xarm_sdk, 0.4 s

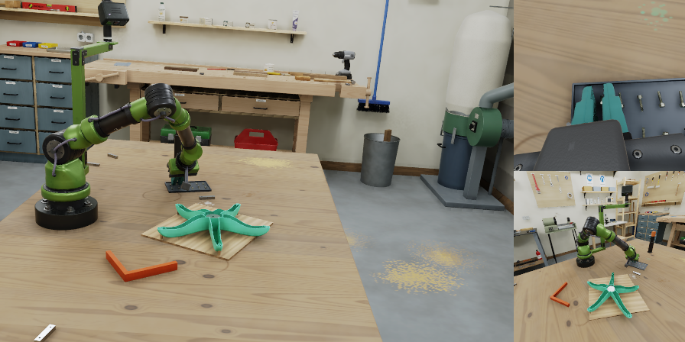R 261 344 21, -30 64 -71, 90 43 0, 12. Camera 527 -1404 626, 1 95 -30, 100 2 7
arm.set_servo_cartesian([260.6, 344.0, 21.4, 179.7, -44.8, 115.8])
arm.set_gripper_position(113)

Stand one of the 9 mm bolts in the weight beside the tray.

arm.set_servo_cartesian([260.6, 343.9, 20.4, 179.6, -44.7, 115.8])
arm.set_gripper_position(3)
